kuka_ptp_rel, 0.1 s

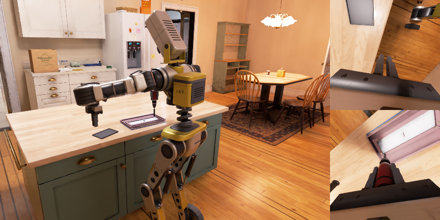R joints 72 58 -75 104 -99 92 -105, 435 -273 170, 0 0 -100, 50 87 0, 35. L joints 65 75 -76 118 -100 84 -52, 361 326 139, 0 0 -100, -100 9 0, 9. Torso joints 424. Base. Camera -730 1027 620, 60 -74 -30, -77 -63 2

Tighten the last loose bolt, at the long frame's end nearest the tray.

R: PTP_REL {A1 0.70, A2 -0.38, A3 0.36, A4 0.06, A5 0.50, A6 0.93, A7 0.39}
R: GRIP(0.0)
L: PTP_REL {A1 -0.02, A2 0.06, A3 -0.01, A4 0.01, A5 0.00, A6 -0.06, A7 -0.04}
L: GRIP(9.7)
